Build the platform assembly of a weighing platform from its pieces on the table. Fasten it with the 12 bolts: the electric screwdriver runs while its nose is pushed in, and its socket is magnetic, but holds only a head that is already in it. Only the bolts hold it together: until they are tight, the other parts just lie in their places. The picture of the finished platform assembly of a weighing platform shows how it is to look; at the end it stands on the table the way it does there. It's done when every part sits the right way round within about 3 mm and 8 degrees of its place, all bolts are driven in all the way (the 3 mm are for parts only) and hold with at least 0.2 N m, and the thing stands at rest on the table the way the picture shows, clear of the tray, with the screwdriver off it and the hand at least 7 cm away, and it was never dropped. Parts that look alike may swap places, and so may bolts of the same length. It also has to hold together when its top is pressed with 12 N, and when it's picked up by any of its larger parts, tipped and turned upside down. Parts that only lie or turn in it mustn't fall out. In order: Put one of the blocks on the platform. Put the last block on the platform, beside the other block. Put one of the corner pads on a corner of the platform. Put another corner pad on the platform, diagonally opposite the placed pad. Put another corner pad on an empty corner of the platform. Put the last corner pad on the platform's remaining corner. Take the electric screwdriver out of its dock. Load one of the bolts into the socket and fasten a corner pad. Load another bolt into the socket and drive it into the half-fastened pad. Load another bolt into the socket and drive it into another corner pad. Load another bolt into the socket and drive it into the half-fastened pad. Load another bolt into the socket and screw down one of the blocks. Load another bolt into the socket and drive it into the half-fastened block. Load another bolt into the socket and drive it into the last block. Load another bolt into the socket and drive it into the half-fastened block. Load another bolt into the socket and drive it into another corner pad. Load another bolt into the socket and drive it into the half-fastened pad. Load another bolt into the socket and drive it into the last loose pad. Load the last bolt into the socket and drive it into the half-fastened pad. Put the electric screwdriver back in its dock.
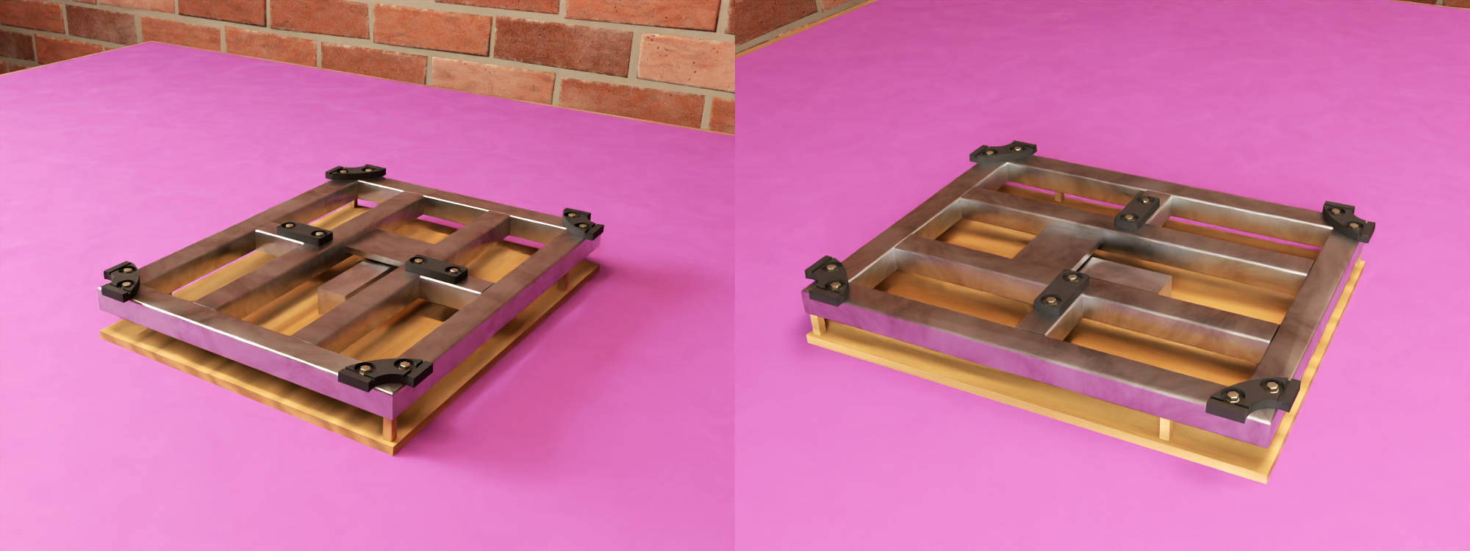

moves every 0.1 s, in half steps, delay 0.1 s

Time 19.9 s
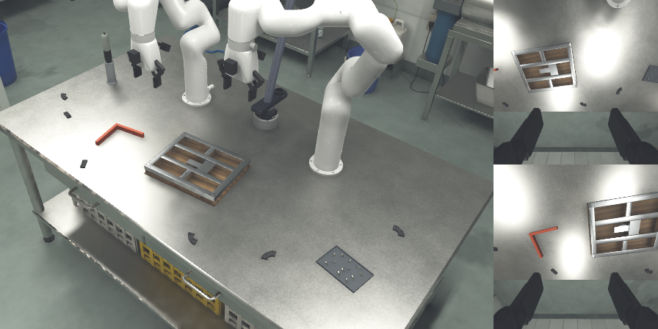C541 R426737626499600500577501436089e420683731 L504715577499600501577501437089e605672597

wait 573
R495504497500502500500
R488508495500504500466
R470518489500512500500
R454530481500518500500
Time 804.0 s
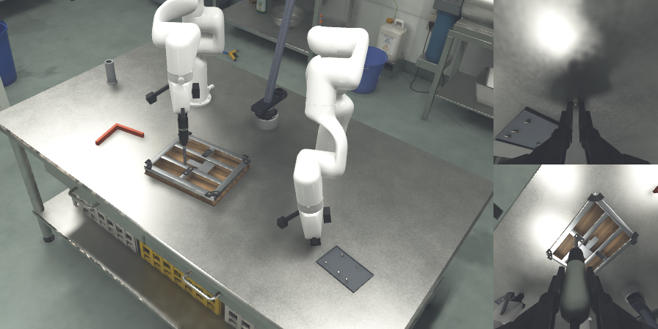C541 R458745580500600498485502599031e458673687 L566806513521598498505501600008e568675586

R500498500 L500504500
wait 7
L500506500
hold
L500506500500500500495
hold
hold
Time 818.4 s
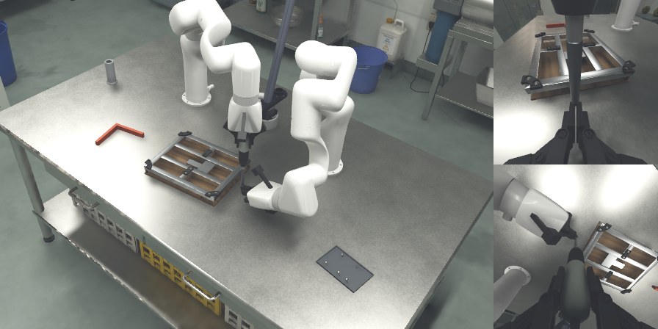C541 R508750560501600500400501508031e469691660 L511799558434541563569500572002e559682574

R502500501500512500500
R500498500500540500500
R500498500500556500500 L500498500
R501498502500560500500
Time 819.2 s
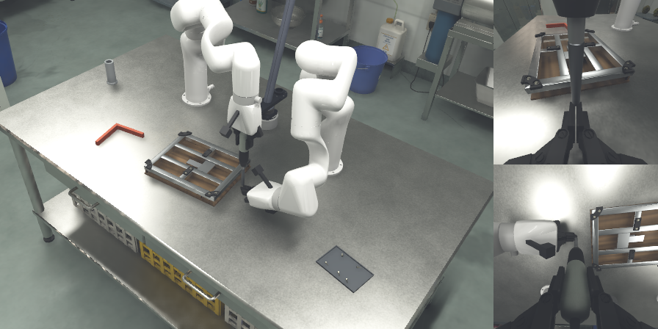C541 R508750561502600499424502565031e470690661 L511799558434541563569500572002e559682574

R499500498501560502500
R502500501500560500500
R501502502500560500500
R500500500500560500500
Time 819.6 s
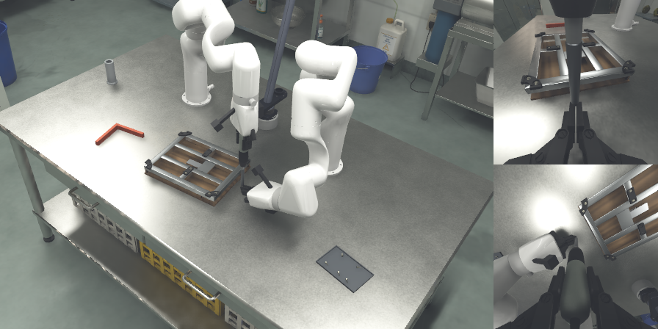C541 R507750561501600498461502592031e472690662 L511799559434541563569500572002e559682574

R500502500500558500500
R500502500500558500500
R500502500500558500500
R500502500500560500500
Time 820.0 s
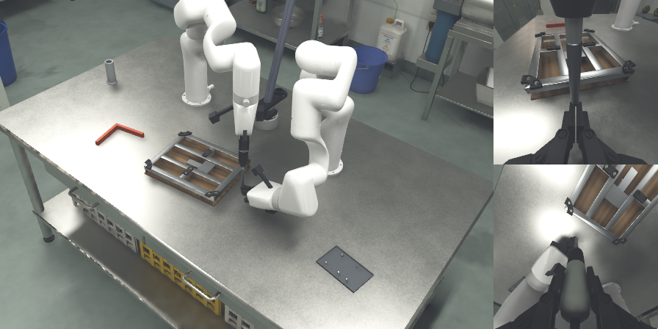C541 R507750561500600498504502600031e473690662 L511799558434541563569500572002e559682574

R500502500500560500500
R500500500500558500500
R500502500500536500500
R500502500500504500500
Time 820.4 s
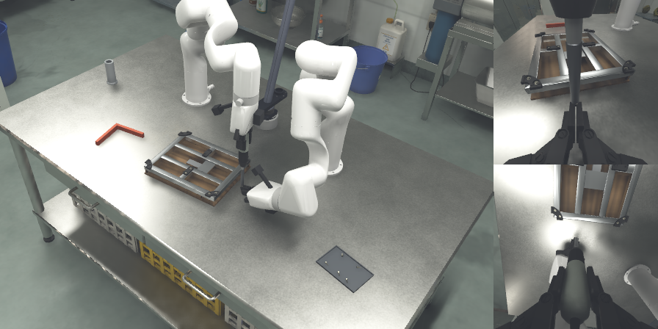C541 R508750561500600498546502589031e475690662 L511799558434541563569500572002e559682574

R500504500500492500500
hold
R500504500500488500500
R500502500500472500500
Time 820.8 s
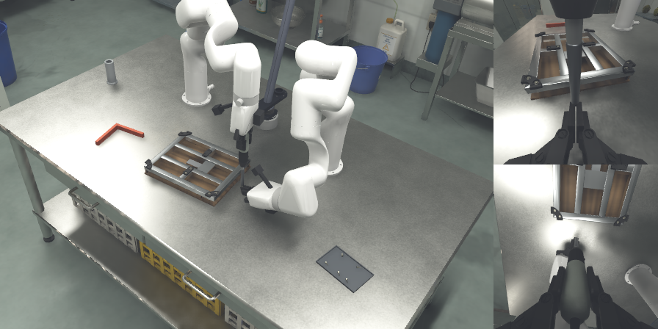C541 R508750561500600498543502590031e475690662 L511799558434541563569500572002e559682574

R500502500500462500500
R500502500500458500500
R500502500500458500500
R500502500500458500500
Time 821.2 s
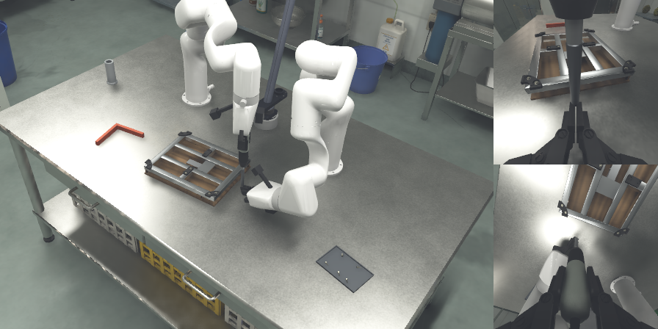C541 R508750561500600498516502599031e474690662 L511799559434541563569500572002e559682574

R500504500500458500500
R500504500500460500500
R500504500500476500500
R498504501500500500500
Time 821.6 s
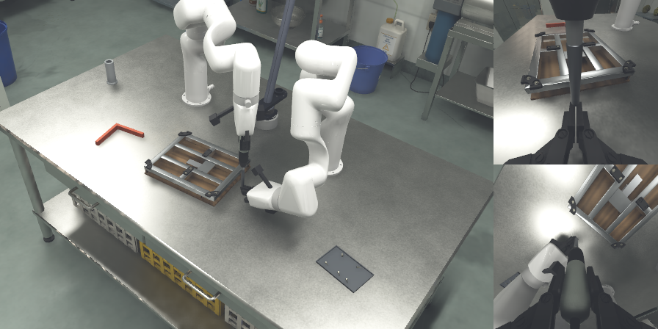C541 R508750561501600498486502599031e473690662 L511799559434541563569500572002e559682574

R498504501500508500500
hold
hold
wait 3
R499500498500486500500
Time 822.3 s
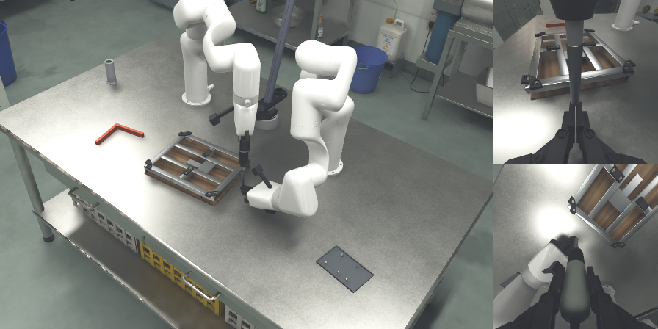C541 R508750561501600498489502599031e473690662 L511799558434541563569500572002e559682574

R501498498500466500500
R500498500500452500500
R501498502500450500500
R499498502500450500500
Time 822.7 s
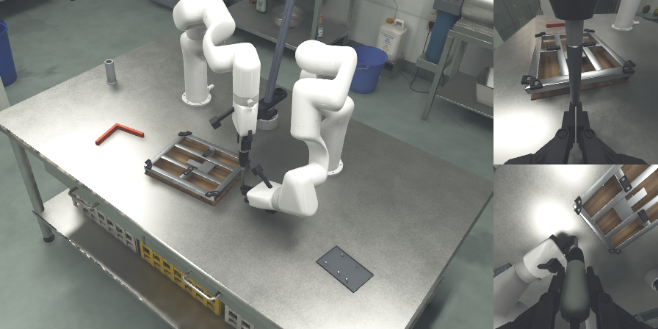C541 R508750561501600498467502594031e472690662 L511799558434541563569500572002e559682574

R498500501500450500500
R498500499500450500500
R499500498500450500500
R499500498500450500500
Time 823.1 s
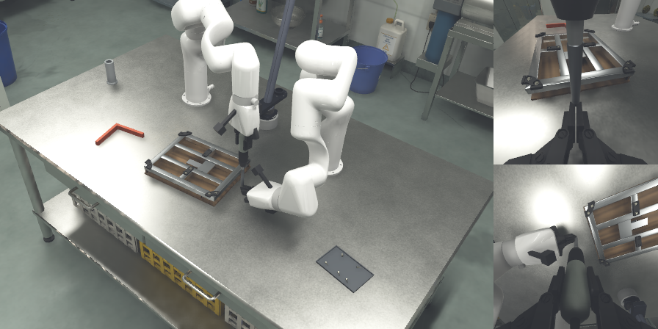C541 R507750561502600499434502575031e471690661 L511798558434541563569500572002e559682574

R500500500500452500500
R502500499498452501500
R502500499498450501500
R500498500500450500500
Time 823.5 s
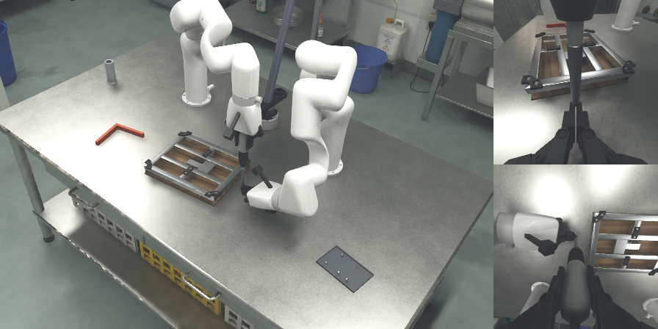C541 R508750560502600500411501545031e470691660 L511799558434541563569500572002e559682574

R500496500500452500500
R502498499498472501500
R500500500500498500500
R500500500499508498500
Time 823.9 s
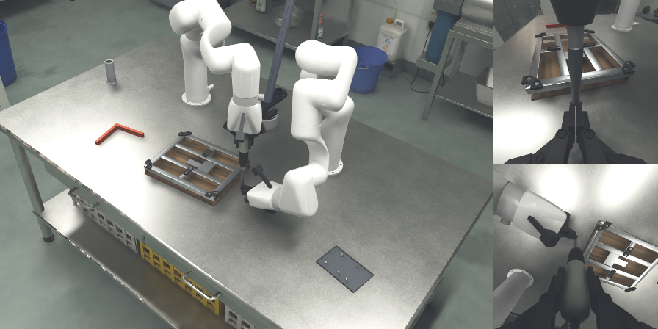C541 R508751560501600500401501515031e469691660 L511798558434541563569500572002e559682574

hold
R502498499498512501500
R502498499498528501500
R500498500500538500500
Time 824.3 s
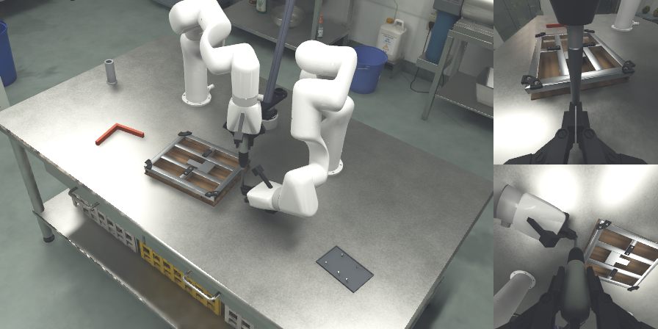C541 R508751560501600500402501521031e469691660 L511799558434541563569500572002e559682574

R499500498500542500500
R500500500500542500500
R502500499498540501500
R499500498498540499500
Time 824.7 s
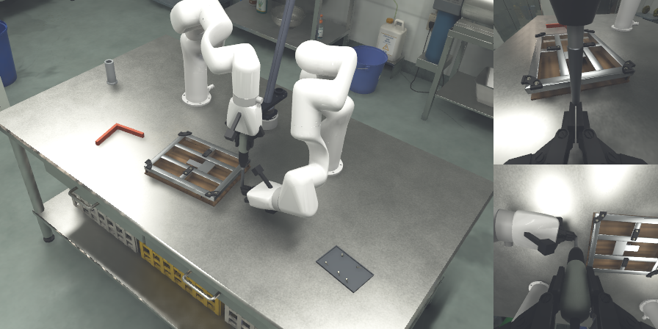C541 R508751560501600500413501550031e470691660 L511798558434541563569500572002e559682574

R499500498499540498500
R500500500500524500500
R502500499498500501500
R502500499498492501500
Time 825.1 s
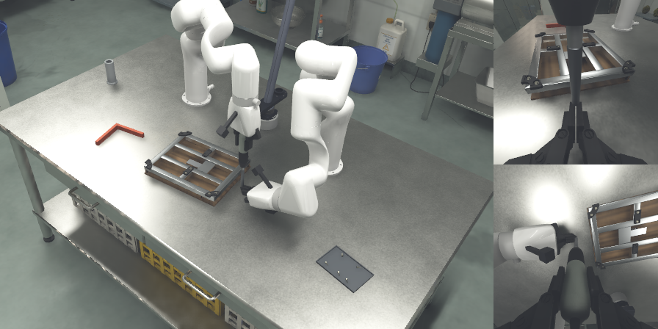C541 R507751560501600500429501570031e471690661 L511799558434541563569500572002e559682574

hold
hold
hold
hold
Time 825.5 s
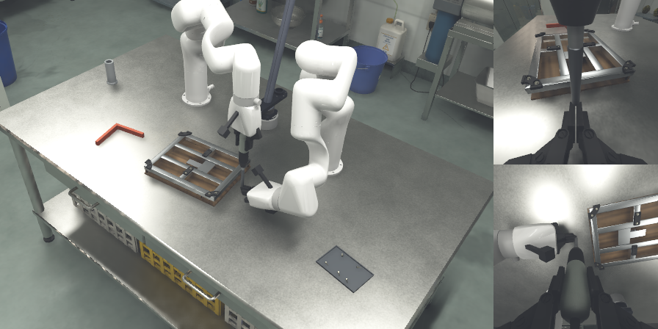C541 R508751561501600499426501568031e471690661 L511799558434541563569500572002e559682574

L500500500500500500508
hold
hold
hold
hold
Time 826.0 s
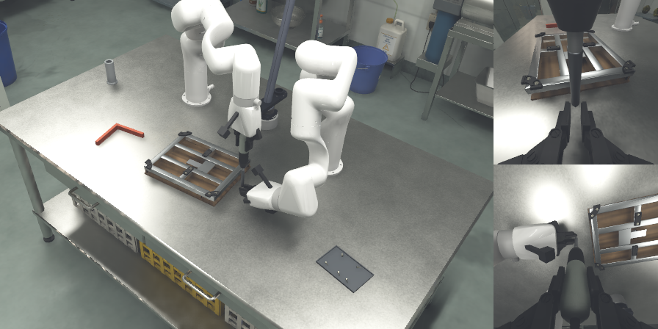C541 R508752560501600499426501568031e471690661 L511798558434541563569500572014e559682574

R498490501 L507498494
R498486501 L515496486
R500478500 L527494470
R502470499 L537494459
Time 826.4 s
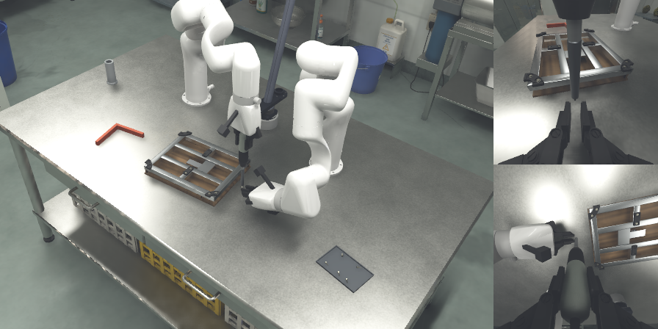C541 R507750560501600499427502568031e471690661 L513798556434541563569500572014e560682574

R502474499 L537494461
R499482498 L526496475
R498494501 L512500489
R500496500
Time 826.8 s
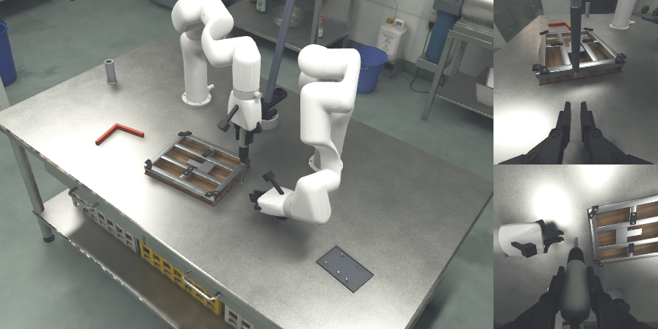C541 R508745560501600499426502568031e471691661 L520797550434541563569500572014e561684570

hold
hold
hold
hold
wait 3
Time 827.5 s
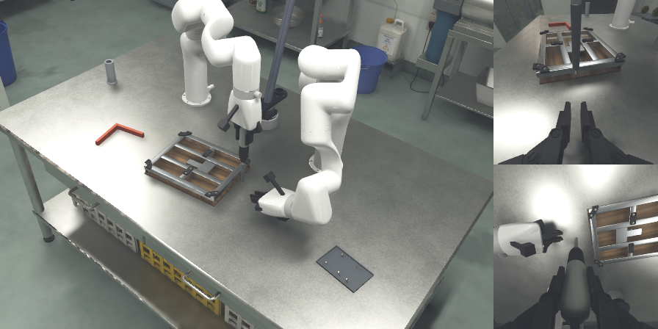C541 R508745560501600499426502568031e471691661 L520797549434541563569500572014e561684570

hold
hold
hold
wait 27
R497496503 L503498497
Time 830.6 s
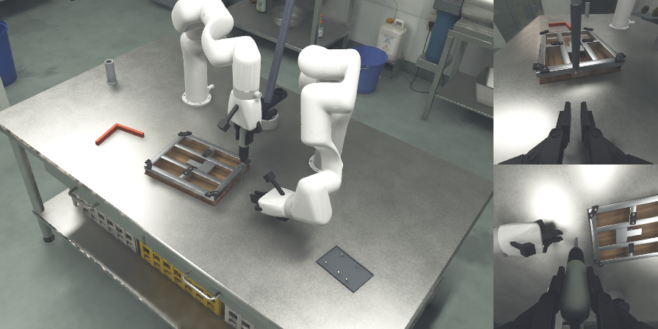C541 R508745560501600499426502568031e471691661 L520797549434541563569500572014e561684570

R490496511500504500500 L509496494499498498500
R478492526500512500500 L521494484498496494497e504494507
R463490547500522500500 L540490473497492488500
R453488564500528500500 L558486460495488483500
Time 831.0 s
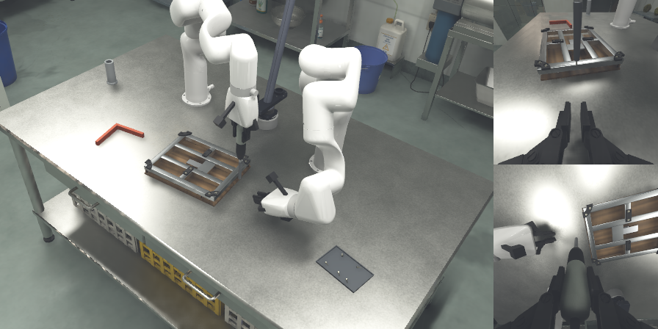C541 R504744565501600499431502572031e470687664 L523796547434543561568499574014e562683570

R449492575502532499500 L572486450494484479500
R448496580502534499500 L575488447493484479500
R446502580500534500500 L579488444493484479500
R445504581500534500500 L578488442493482479500
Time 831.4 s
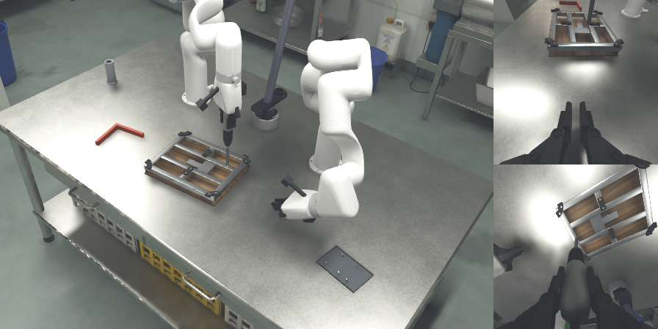C541 R493744581501600498451502587031e465676682 L539793536435556551558493581011e568679574

R445512581502534499500 L580490444493480479500
R447516576502532499500 L577492445493482479500e512494507
R451516573500530500500 L578496442493480479500
R459512558501524502500 L574500443493480479500
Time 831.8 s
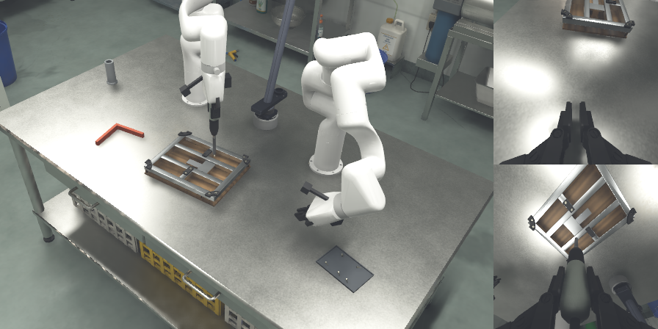C541 R481747598501600498474502597031e461670701 L556791524438568538544490589011e573677576

R473508538502516501500 L577502445493480481500
R487504520502510499500 L575504445491480482500
R498500507500504500500 L580508444491478482500e498508484
R500498500 L579508444492478484500
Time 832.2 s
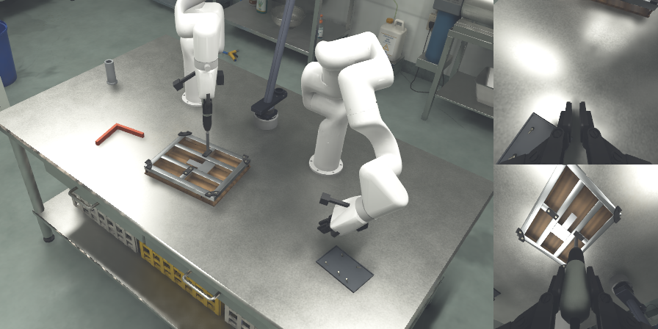C541 R476749606501600498485502599031e460669710 L573791512443579524527490596011e575678574

L577512447490478484500
L579514446490476484500
L577516447490478486500
L577518445490478486500e497522466
